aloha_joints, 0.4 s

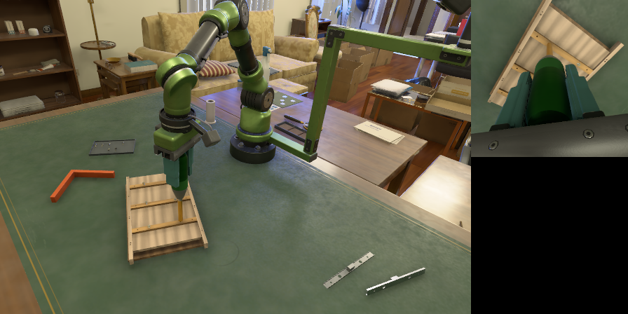R joints -9 28 20 82 -38 87 76, 429 170 944, -1 -6 -100, 94 34 -3, 38. Camera 721 629 1331, -60 -60 -53, -73 69 5
[-0.156, 0.496, 0.349, 1.435, -0.665, 1.518, 1.319, 0.40]

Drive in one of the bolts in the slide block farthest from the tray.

[-0.134, 0.483, 0.354, 1.474, -0.632, 1.468, 1.323, 0.00]
